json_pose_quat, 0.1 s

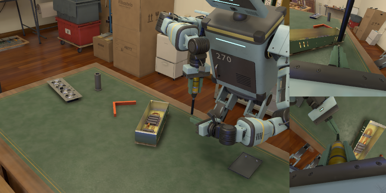R 500 52 266, 2 3 -100, 89 -46 0, 32. L 500 62 115, -17 -97 -17, -99 17 0, 2. Base. Camera 1550 775 918, -62 -62 -48, -71 70 2
{"right": {"position": [0.500, 0.052, 0.266], "rotation": [0.008, -0.853, -0.521, -0.014], "gripper": 0.032}, "left": {"position": [0.500, 0.062, 0.115], "rotation": [0.491, 0.492, -0.586, 0.417], "gripper": 0.002}, "base": [0.000, 0.000, 0.000]}

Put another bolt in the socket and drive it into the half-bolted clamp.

{"right": {"position": [0.500, 0.052, 0.264], "gripper": 0.000}, "left": {"gripper": 0.000}}
